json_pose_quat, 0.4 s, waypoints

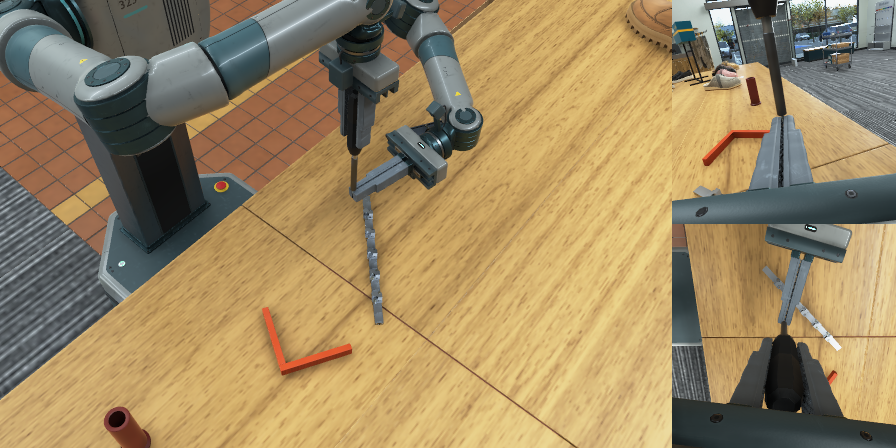R 605 19 307, 0 0 -100, 99 -15 0, 28. L 608 29 150, -26 -96 -10, -97 26 0, 1. Base. Camera 1058 -569 1020, -39 47 -79, 76 65 0
{"right": {"position": [0.605, 0.019, 0.307], "rotation": [0.000, 0.760, 0.650, 0.000], "gripper": 0.028}, "left": {"position": [0.608, 0.029, 0.150], "rotation": [0.533, 0.451, -0.589, 0.408], "gripper": 0.001}, "base": [0.000, 0.000, 0.000]}

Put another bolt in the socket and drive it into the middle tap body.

{"right": {"position": [0.606, 0.018, 0.307], "rotation": [-0.001, 0.869, 0.495, 0.002], "gripper": 0.019}, "left": {"position": [0.607, 0.029, 0.150], "rotation": [0.533, 0.451, -0.588, 0.408], "gripper": 0.000}}
